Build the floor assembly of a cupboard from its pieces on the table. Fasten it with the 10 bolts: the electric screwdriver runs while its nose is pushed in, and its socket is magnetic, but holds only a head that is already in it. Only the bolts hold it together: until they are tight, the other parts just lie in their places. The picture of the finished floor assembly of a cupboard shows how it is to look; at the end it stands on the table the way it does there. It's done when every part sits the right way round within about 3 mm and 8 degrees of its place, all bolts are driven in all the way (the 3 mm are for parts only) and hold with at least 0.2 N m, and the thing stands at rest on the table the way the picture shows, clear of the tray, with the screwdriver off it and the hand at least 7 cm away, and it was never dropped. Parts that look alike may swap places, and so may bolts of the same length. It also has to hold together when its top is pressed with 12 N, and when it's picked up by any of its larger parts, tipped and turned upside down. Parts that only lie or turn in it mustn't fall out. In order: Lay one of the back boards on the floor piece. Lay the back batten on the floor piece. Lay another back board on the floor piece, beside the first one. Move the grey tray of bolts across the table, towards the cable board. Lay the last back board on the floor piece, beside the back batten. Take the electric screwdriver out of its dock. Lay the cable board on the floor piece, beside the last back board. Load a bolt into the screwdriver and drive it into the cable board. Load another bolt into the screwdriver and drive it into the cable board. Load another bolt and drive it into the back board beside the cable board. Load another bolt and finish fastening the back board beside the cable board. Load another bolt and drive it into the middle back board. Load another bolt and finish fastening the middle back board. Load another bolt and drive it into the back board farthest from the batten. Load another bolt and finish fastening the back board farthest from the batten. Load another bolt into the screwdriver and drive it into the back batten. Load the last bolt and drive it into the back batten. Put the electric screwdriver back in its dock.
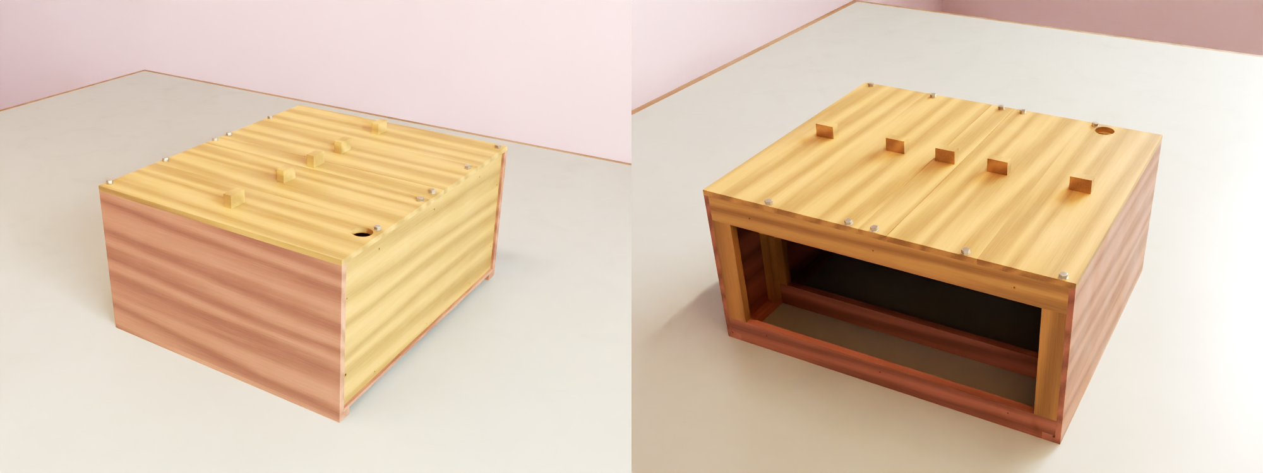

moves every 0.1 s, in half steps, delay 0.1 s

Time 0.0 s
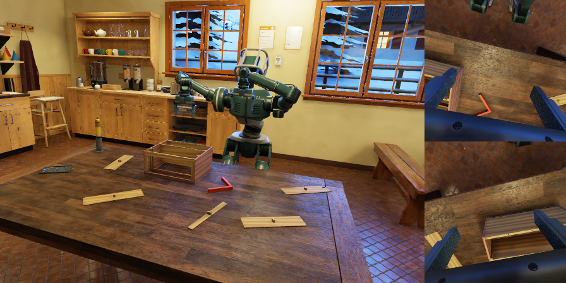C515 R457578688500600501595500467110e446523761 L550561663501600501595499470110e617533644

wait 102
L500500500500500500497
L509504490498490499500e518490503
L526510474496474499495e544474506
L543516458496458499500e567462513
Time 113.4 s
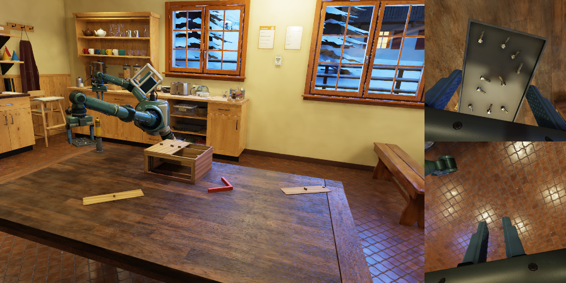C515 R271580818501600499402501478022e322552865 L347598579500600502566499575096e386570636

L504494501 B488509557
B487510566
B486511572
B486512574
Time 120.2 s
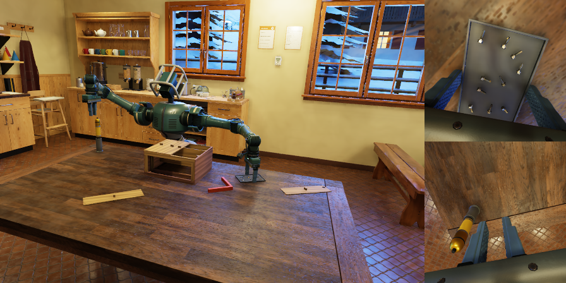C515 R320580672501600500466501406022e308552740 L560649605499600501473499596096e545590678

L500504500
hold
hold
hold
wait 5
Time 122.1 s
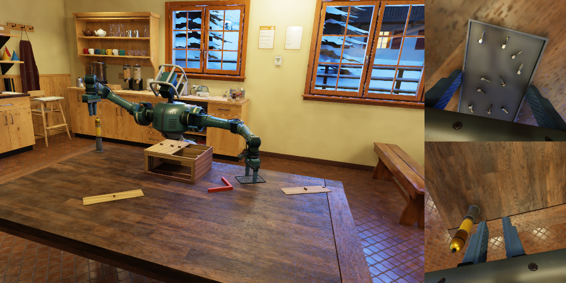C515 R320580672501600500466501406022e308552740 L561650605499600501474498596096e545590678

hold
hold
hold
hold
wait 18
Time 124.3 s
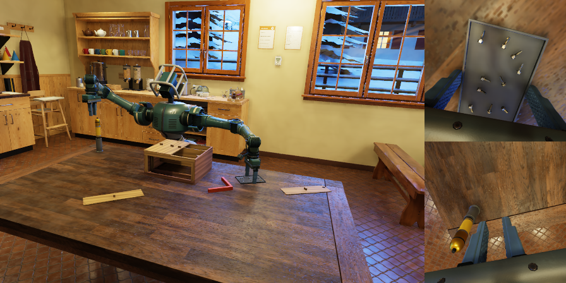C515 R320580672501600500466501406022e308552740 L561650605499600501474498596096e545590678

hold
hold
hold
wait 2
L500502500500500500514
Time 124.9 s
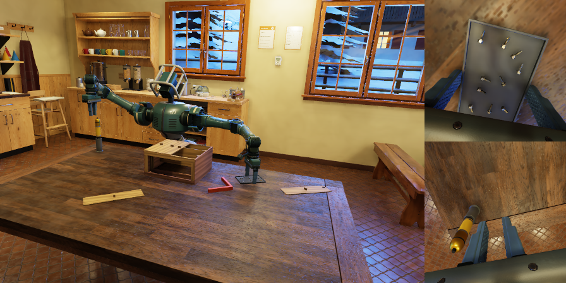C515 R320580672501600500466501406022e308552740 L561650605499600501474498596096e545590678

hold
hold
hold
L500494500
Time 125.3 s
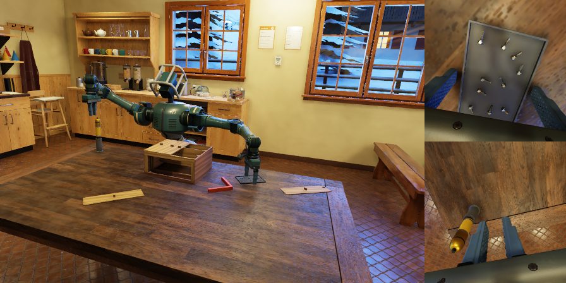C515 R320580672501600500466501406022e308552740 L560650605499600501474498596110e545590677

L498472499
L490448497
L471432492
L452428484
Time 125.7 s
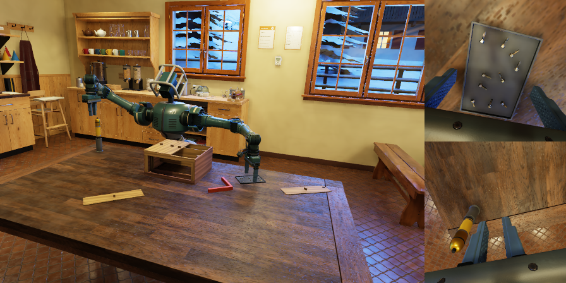C515 R320580672501600500466501406022e308552740 L559642605499600501473499596110e545588677

L438426476e485472481
Re500500500 L431428474
L427432473e471470471
L425434472
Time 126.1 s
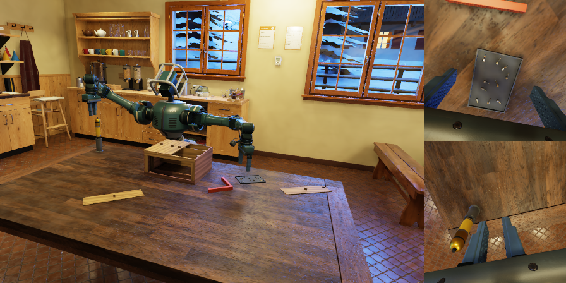C515 R320580672501600500466501406022e308552740 L546627600499600501474499596110e540583672

L424430476
L420438481
L415446484
L410452489
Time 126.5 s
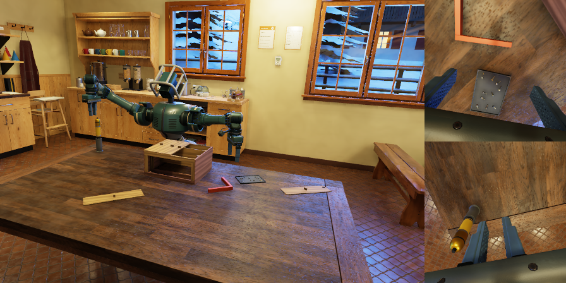C515 R320580672501600500466501406022e308552740 L529613595499600501473499596110e533576666

L406460494
L402468499
L398478506
L399488513
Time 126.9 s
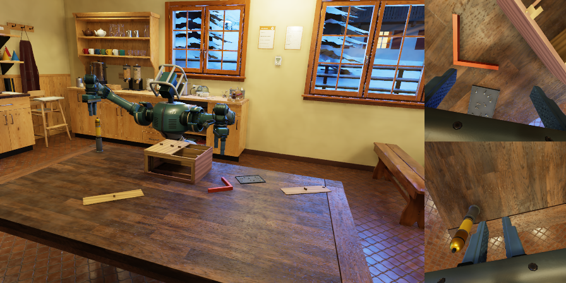C515 R320580672501600500466501406022e308552740 L508605594499600501473499596110e527573662

L401494517
L402498522
L402500530e484490491
L404502537
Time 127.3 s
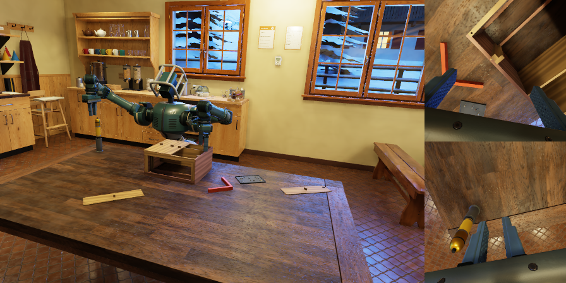C515 R320580672501600500466501406022e308552740 L487604598499600501474499596110e523572660

L409500542
L411500547
L418500555
L420500562
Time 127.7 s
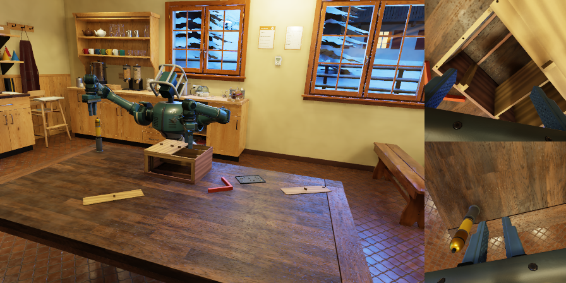C515 R320580672501600500466501406022e307552740 L467604608499600501473499596110e519571658

L423500565
L427500566e481486494
L432500564
L442500558
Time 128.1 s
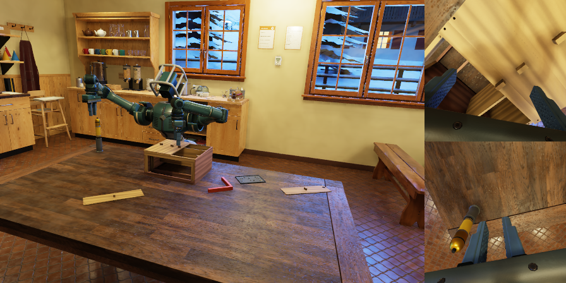C515 R320580672501600500466501406022e308552740 L451604622499600501473499596110e515568656

L457500542
L473500523
L487500511
hold
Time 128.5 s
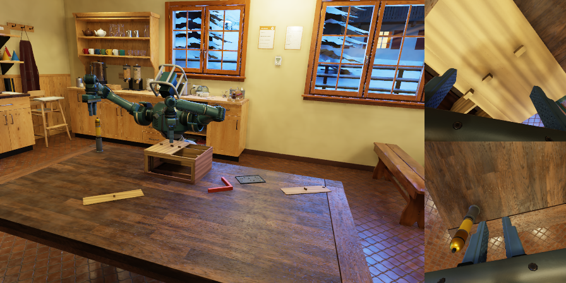C515 R320580672501600500466501406022e308552740 L443604629499600501473499596110e512567655

hold
hold
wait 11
B500500501
B500501506
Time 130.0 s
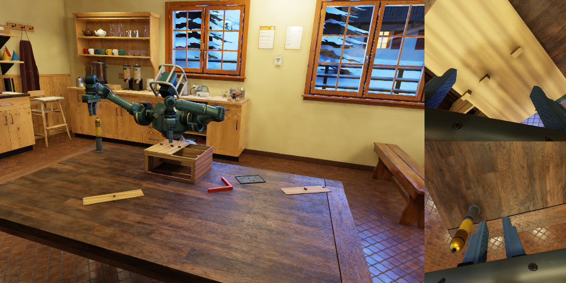C515 R320580672501600500466501406022e308552740 L443604630499600501473498596110e513567655

B500501516
B500502526
B500503536
B499504545
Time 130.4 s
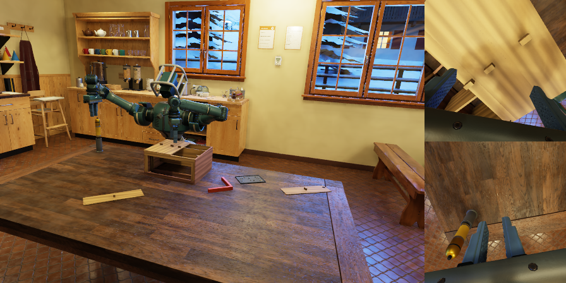C515 R326580664501600500473501404022e310552731 L452604631499600501467498594110e520567661

B499504554
B499505561
B499506567
B499506572
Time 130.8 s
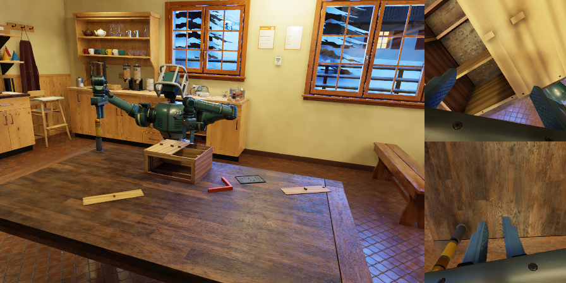C515 R346580647501600501490501401022e317552710 L475604636498600501451498587110e537567678

B499506577
B499507580
B499507581
B499507582
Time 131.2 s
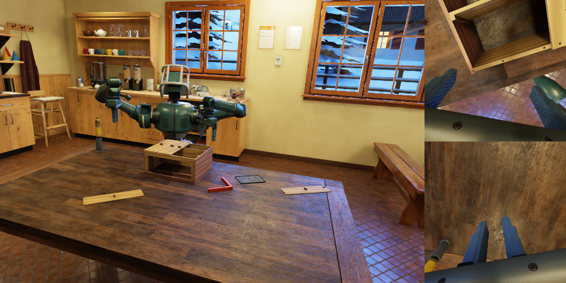C515 R376580630501600501513501401022e333552684 L504604649498600500432498573110e554567705

B499506581
B499506579
B499506575
B499506571
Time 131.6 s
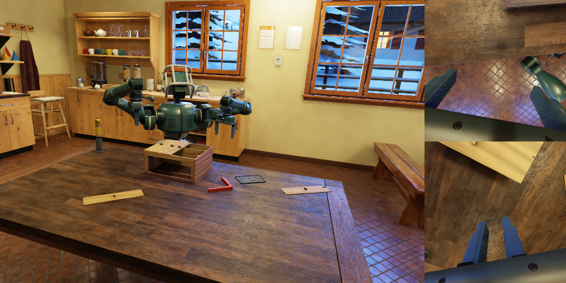C515 R408580620500600501536501407022e355552663 L529604669498600500417498555110e564567734

B499506565
B499505558
B500504550
B500503542
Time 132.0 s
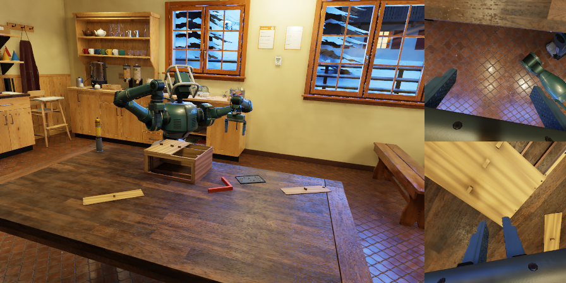C515 R434580618500600501552501415022e374552650 L544604688498600499408498539110e567568758

B500503533
B500502523
B500501512
B500500507
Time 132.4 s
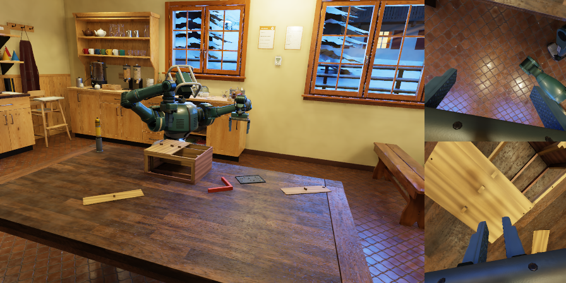C515 R445580618500600501558501419022e382552646 L550604696498600499405498533110e567567768

B501500515
B503499532
B504499549
B505498560
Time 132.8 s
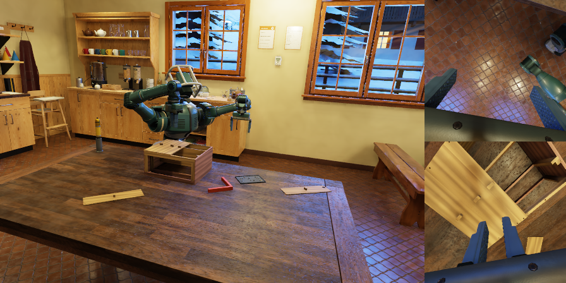C515 R457580618500600501565501424022e392552641 L554604704498600499403498524110e566567777

B506498565
B506498565
B505499559
B504499547
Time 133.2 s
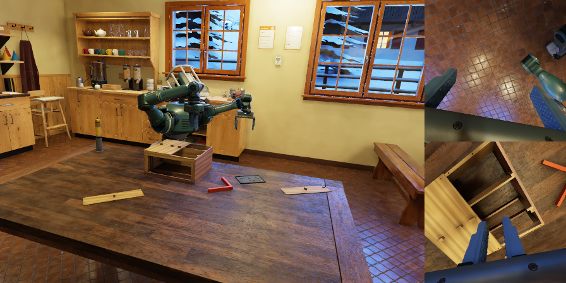C515 R484580621500600501578501438022e415552631 L563604724498600499400498506110e561567798

B502499531
hold
hold
hold
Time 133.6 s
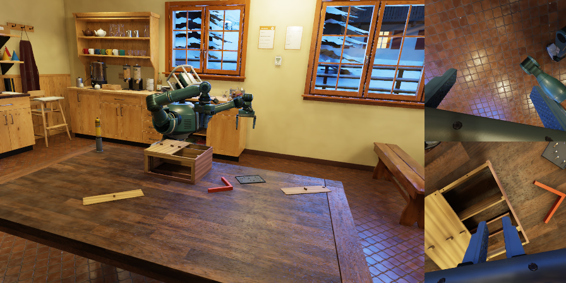C515 R491580623500600501581501442022e422552629 L564604730498600499400498500110e558567804

hold
hold
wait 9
R501500498
R496500486500506500500
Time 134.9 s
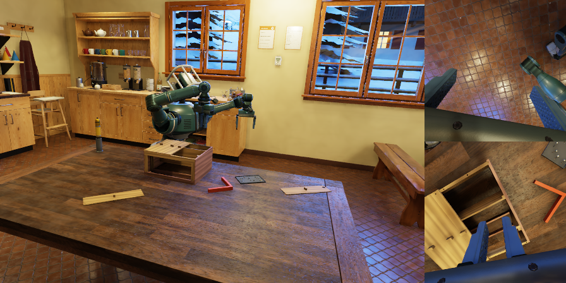C515 R491580623500600501581501442022e422552629 L565604730498600499400498500110e558567804

R488500469498512499500
R479500444496522499500
R472498423497530497500
R465500411497534497500
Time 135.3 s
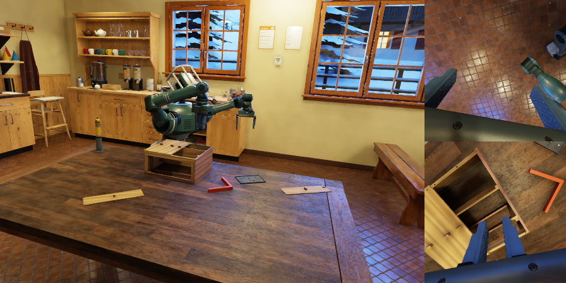C515 R487580612501600499572499430022e420554628 L565604730498600499400498500110e558567804

R462502406495536496500
R458502407495538496500e488504499
R454502408495540496500
R449500410493540494500
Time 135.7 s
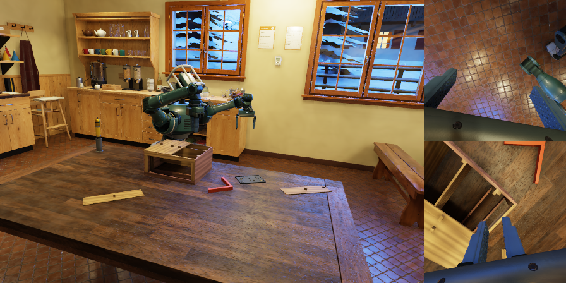C515 R479580592503600496549495413022e418555627 L565604730498600499400498500110e558567804

R444500411493540494500
R439500414495540495500
R434500419495538495500
R428498423495538495500
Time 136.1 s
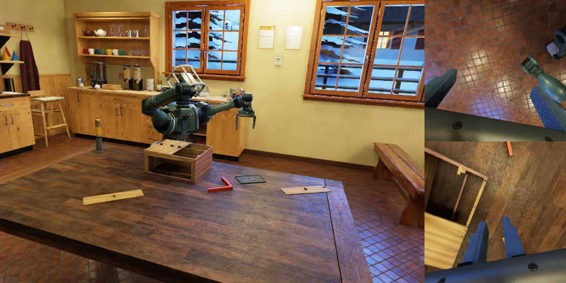C515 R467581574506599491522490403022e417557626 L565604730498600499400498500110e558567804

R425498427495538495500
R424502430495538495500
R421510434496540493500
R420522438496542493500
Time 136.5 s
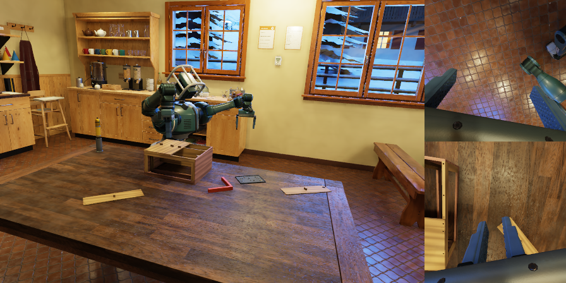C515 R451581559508599487493488401022e417559626 L565604730498600499400498500110e558567804

R418530443496542491504
R418540452496542491500
R418550458496542491500
R423560465498540491500
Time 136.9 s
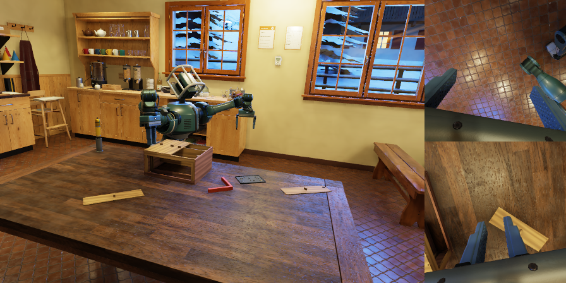C515 R434590548510598483462488408026e413564624 L565604730498600499400498500110e558567804

R425566472498540491500
R428572477497538489500
R430574482497538489500
R433576487499538489500
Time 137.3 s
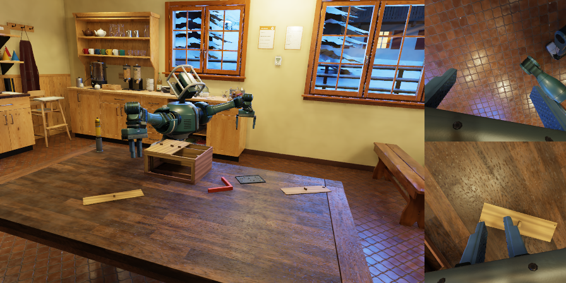C515 R419605543512597478436491424026e400573624 L564604730498600499400498500110e558567804

R434578489499536489504
R432580489499536489500
R431580488499536487500
R437572488499534489500
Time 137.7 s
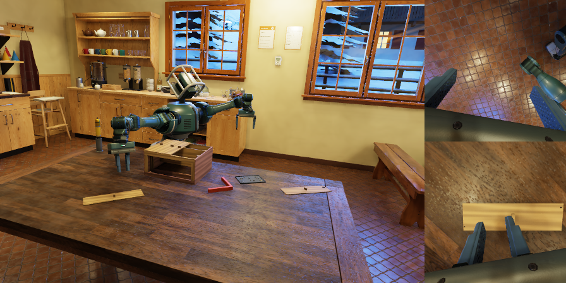C515 R405621540514596475417497444030e390583626 L565604730498600499400498500110e558567804

R446562486499530489500
R466548488500520494500
R486534492501510498503
R497516495
